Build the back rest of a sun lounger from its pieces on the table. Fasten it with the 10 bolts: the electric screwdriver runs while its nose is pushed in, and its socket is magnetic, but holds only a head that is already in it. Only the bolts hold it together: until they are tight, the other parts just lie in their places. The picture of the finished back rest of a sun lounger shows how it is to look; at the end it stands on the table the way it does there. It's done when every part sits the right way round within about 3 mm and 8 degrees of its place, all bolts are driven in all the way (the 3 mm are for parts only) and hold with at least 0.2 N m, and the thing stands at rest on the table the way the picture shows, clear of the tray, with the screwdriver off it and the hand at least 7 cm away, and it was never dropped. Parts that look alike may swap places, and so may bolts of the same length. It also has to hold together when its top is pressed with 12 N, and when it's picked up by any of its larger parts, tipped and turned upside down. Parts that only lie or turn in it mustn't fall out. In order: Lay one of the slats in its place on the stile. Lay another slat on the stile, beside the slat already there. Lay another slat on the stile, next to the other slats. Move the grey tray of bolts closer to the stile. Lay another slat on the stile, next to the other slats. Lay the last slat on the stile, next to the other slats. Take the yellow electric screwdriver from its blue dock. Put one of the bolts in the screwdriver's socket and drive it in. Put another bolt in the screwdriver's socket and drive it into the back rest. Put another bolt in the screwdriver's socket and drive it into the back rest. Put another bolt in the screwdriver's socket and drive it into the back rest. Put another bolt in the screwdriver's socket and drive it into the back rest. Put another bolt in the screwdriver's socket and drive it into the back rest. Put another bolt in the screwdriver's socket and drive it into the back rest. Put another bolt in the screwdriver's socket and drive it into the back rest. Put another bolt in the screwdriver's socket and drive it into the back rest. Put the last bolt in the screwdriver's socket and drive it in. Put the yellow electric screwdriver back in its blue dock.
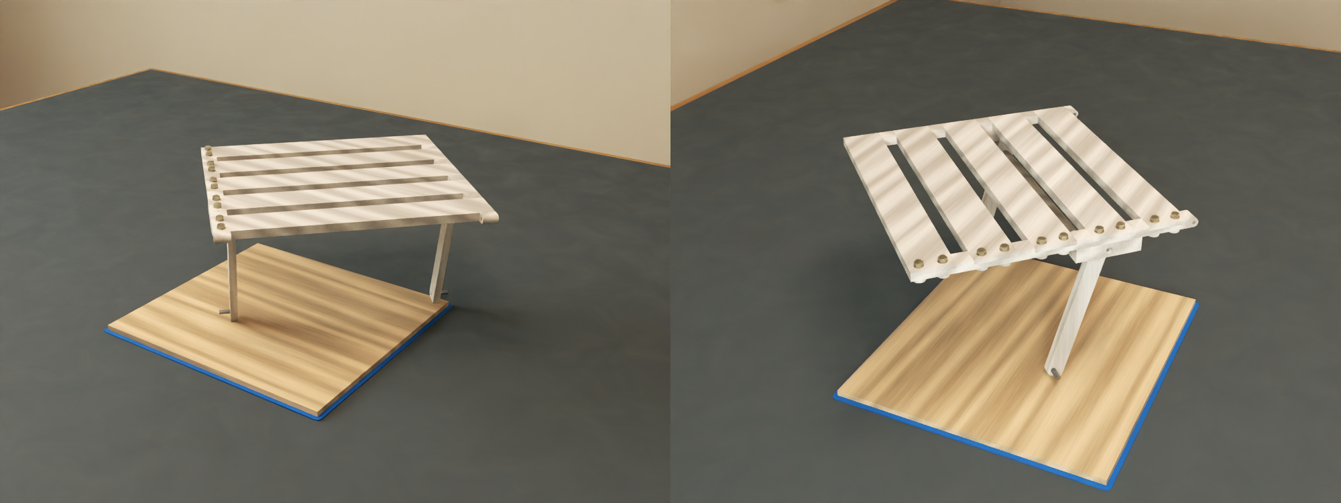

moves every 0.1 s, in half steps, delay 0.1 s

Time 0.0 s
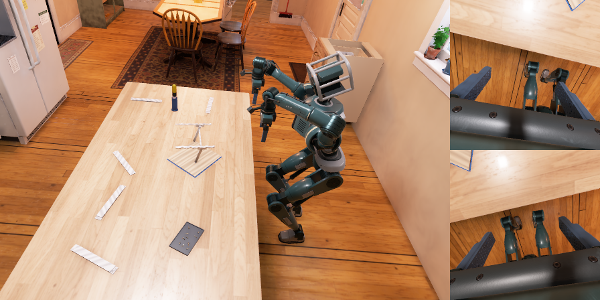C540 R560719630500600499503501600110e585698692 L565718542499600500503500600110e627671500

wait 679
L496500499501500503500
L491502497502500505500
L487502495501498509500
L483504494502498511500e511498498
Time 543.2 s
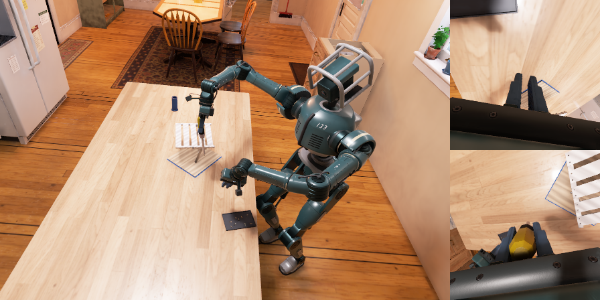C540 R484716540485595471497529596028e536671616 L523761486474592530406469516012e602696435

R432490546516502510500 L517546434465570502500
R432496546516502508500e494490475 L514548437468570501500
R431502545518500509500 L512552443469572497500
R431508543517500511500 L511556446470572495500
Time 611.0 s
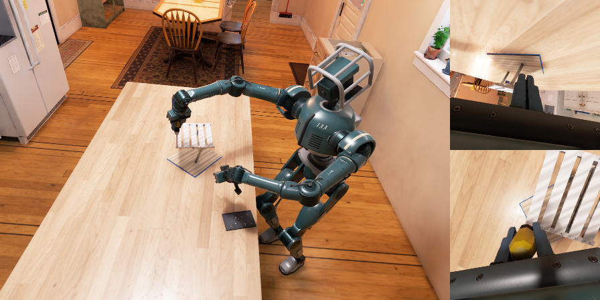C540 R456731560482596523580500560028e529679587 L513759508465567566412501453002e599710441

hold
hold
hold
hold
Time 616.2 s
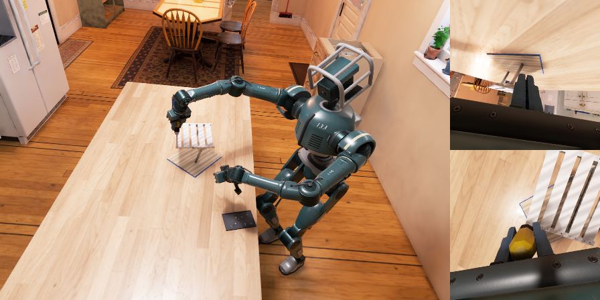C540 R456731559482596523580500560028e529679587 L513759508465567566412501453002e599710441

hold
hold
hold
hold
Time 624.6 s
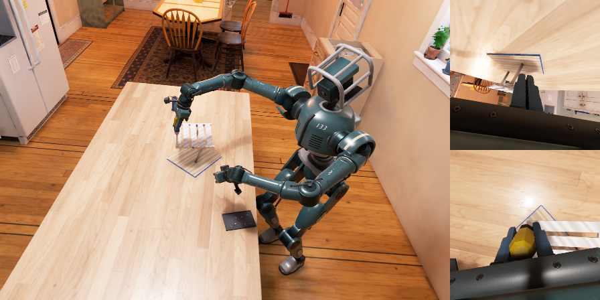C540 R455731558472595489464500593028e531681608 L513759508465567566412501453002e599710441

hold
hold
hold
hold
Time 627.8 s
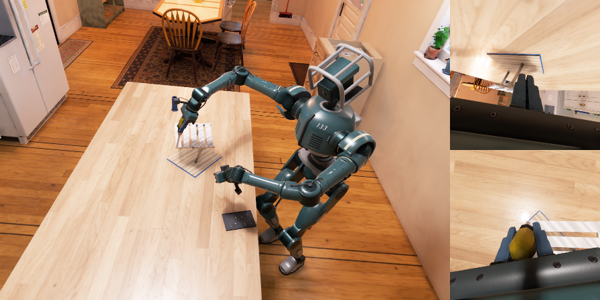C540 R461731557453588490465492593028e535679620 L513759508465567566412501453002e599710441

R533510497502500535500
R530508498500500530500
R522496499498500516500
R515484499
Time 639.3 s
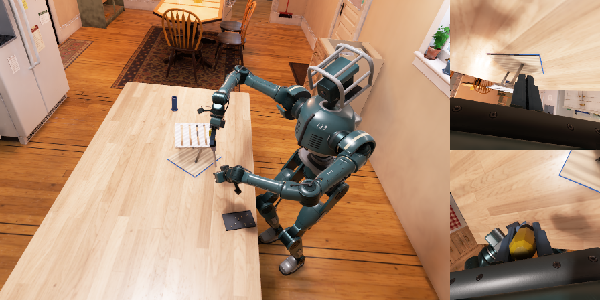C540 R503727525491590458508543590028e534679618 L513759508465567566412501453002e599710441

hold
hold
hold
hold
hold
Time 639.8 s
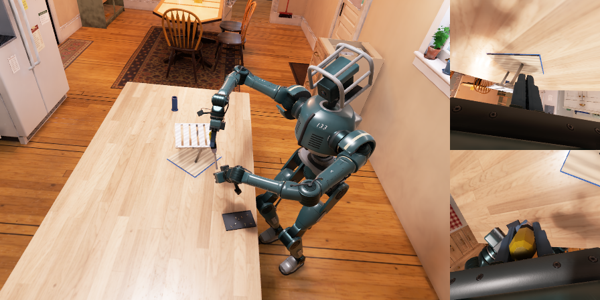C540 R503728525491590458508543590028e534679618 L513759508465567566412501453002e599710441

hold
R500498500498500499500
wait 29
L499498502
L499492504499502502500
L498488506
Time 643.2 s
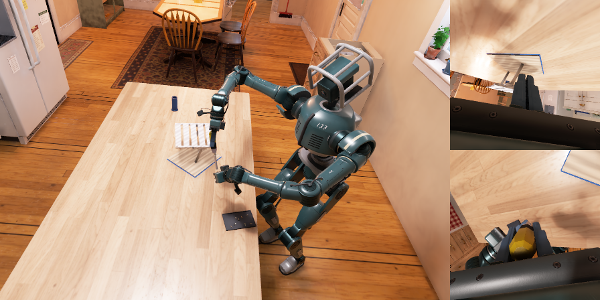C540 R503728525491590457508543590028e535679618 L513759508465567566412501453002e599710441

L499488504
L499492504
L499494504
L499496504500498500500
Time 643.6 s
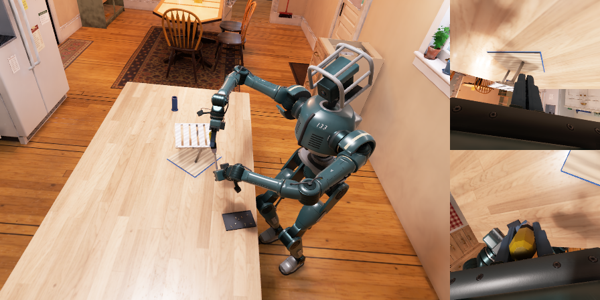C540 R503728525491590457508543590028e535679618 L513757509465567566411500454002e599709441

L499496502499492504500
L499496502497486508500
L500496500495482509500
L499496502495484509500
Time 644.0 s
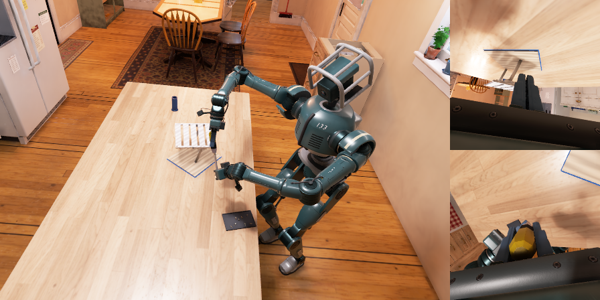C540 R503728525491590457508543590028e535679618 L512756510458566562415496447002e600705439

R502500501 L499498502498490506500
L500498500502498501500
hold
hold
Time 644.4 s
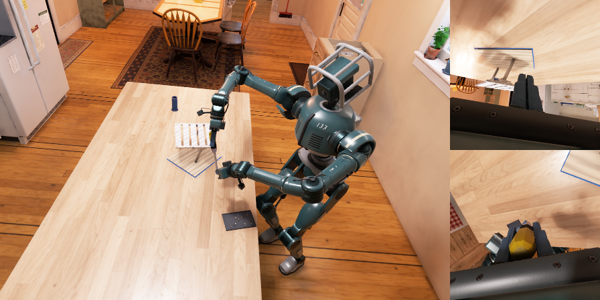C540 R503728525491590457508543590028e535679618 L512756510453566558419493442001e600703439

hold
hold
hold
hold
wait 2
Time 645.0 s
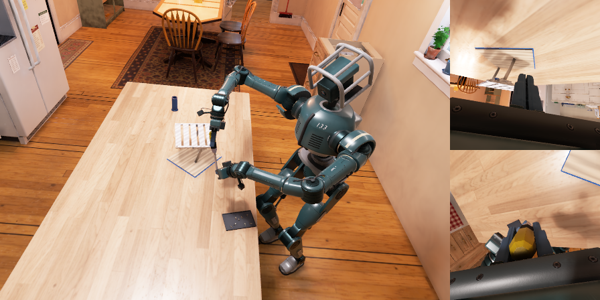C540 R503728525491590457509544590028e535679618 L512756510453566559418493443001e600703439

hold
hold
hold
hold
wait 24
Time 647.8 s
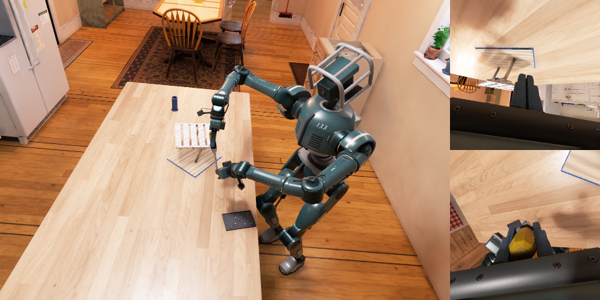C540 R503728525491590457509544590028e535679618 L512756510453566559418493443001e600703439

hold
hold
hold
hold
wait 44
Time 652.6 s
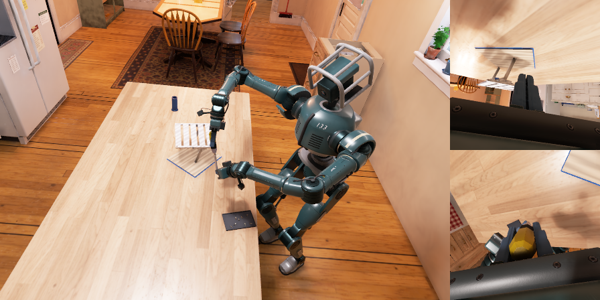C540 R503728525491590457508543590028e535679618 L512756510453566559418493443001e600703439

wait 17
L500500500500498500514
L500500500500498500511
hold
hold
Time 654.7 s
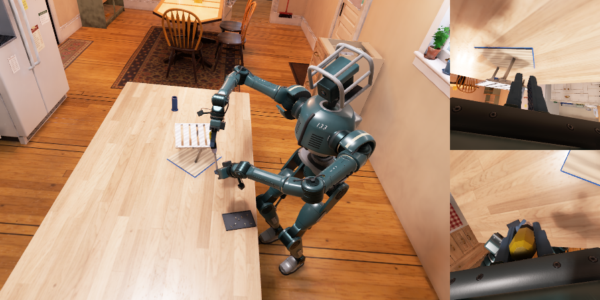C540 R504728525491590457508543590028e535679618 L512756510452566558419493442012e600703439

R500496500 L503500499
R499494502 L507500492
R496488505502498501500 L514498478499498497500
R495482509503498503500 L524496456497496490500
R492478510504496506500 L535496434495492483540
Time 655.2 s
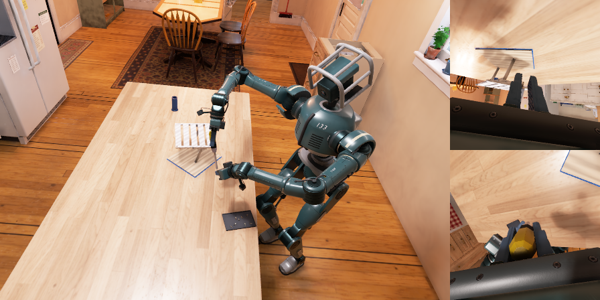C540 R503727526491590458508542590028e535678618 L514755507453567557419494441012e603701435

R487478512511490510500 L542498419493488478540e537462462
R481480510518486515500e498478482 L545498412492486476540
R478482509521482518500 L542496407491484478540e543468464
R472486507526480518500e497486467 L543500405491484478540
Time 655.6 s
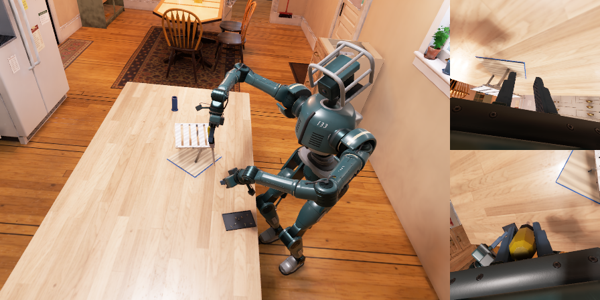C540 R500722528487593465498535594028e535675616 L522754491458575551424502435035e609696428

R469482504526480518500 L540492402492486480537e542472471
R471490504526480516500 L542500402493486478500
R471484502526480518500 L538492401492484480500
R480490503522482514500 L541498404492484482500
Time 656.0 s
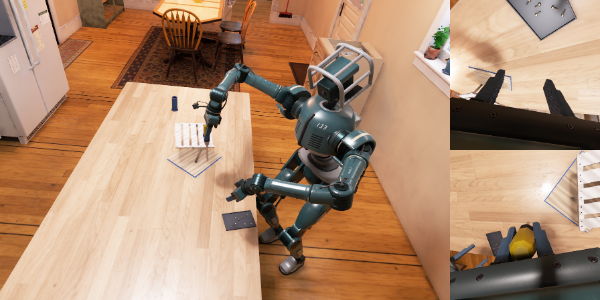C540 R493720529478596480480515597028e534671609 L532754470466584542433510426071e619691422

R487494502516488508500 L540496402490484481500
R491498501511492504500 L540496402490486481500
L537496403491486484500
L538496401489484483500e527484491
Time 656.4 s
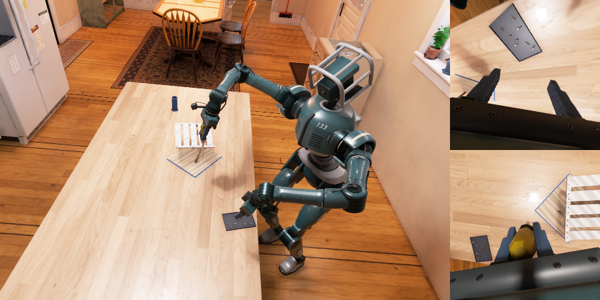C540 R490718529473596491469500595028e533669603 L542753446474591532446513417081e630688417

L537494403489482483500
L538494401489482483500
L538496401488482485500
L538496401486482484500
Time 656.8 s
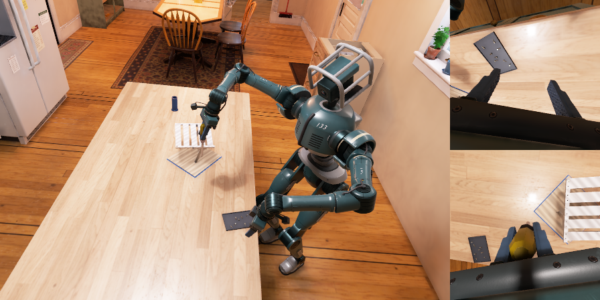C540 R490718529473596491469500595028e533669603 L551752424482596522459513410081e635685415

L540496402485482484500e506488500
L539496404485480484500
L537496409485478484500
L531496420485478484500
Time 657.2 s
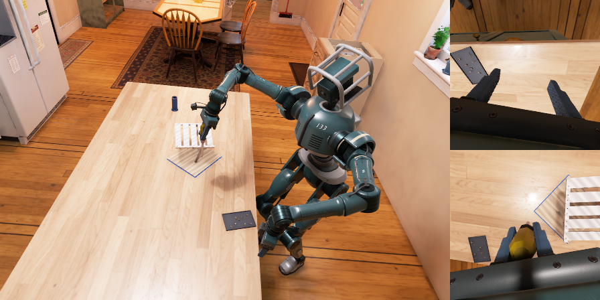C540 R490719529473596491469500595028e533670603 L559751406491599511472508404081e636684415

L524498440486482486500
L515498465488488491500
L505500485
L501500496
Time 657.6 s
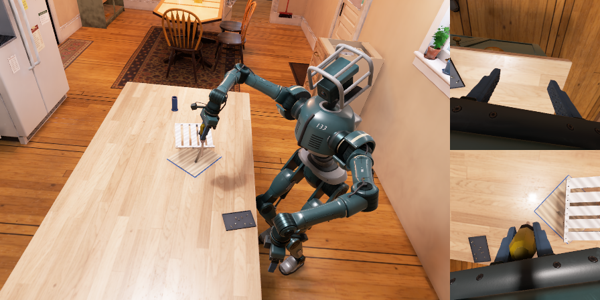C540 R490718529473596491469500595028e533669603 L564750392500600500486500401081e635683416

hold
hold
hold
hold
B499499493
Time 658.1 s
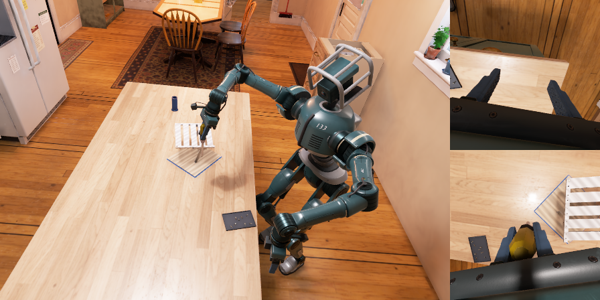C540 R490718529473596491469500595028e533670603 L564751392500600500486500401081e635683416

B499496482
B498494469
R499498504 B497492458
B495490447
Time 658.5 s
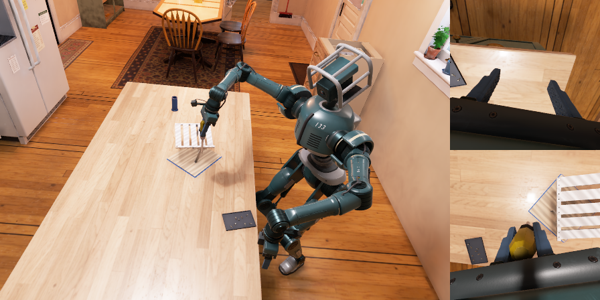C540 R489718542472596493476500597028e538669615 L554751399500600500479500402081e623683419

B494488438
B494486431
B494486427
B494486426
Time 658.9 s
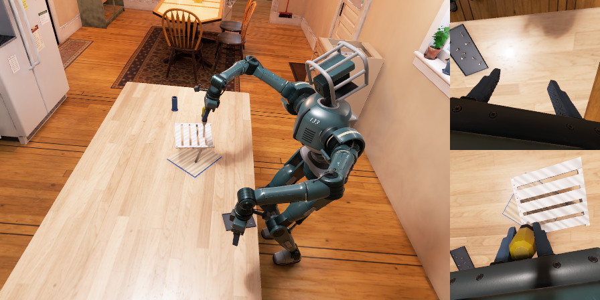C540 R490718573471596498492500600028e550669635 L531751422500600500463500407081e605683428

B494486425
B494486428
B494487432
B494488439
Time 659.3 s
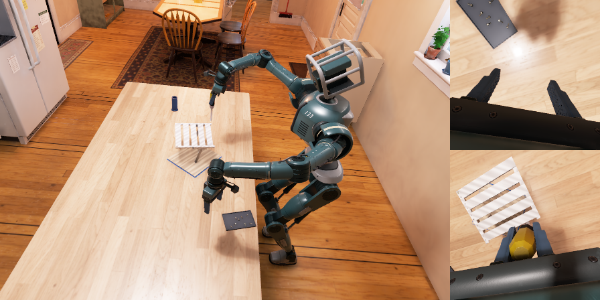C540 R502718618472596505517500598028e578669665 L503751461500600500441500419081e574683452

B496490448
B497492457
B498494469
B498497483
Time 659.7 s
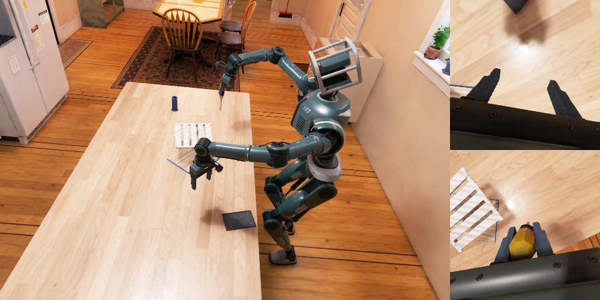C540 R514718643473596509532500595028e595669677 L492751488500600500430500429081e562683466

B499499492
B501499491
B503496480
B504494466
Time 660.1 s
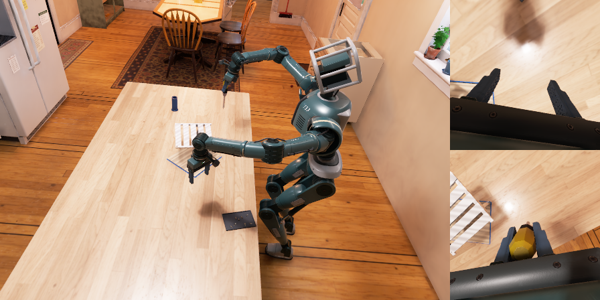C540 R518718648473596510535500593028e599669680 L490751494500600500427500432081e558683470

L501498504 B505491454
B506490444
B507488436
B508487430
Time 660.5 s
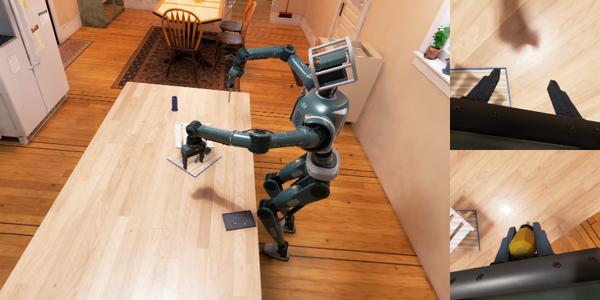C540 R530718671475596514549500587028e617669691 L479751523500600500418500443081e542683491

B508486426
B508487425
B508487426
B508487429
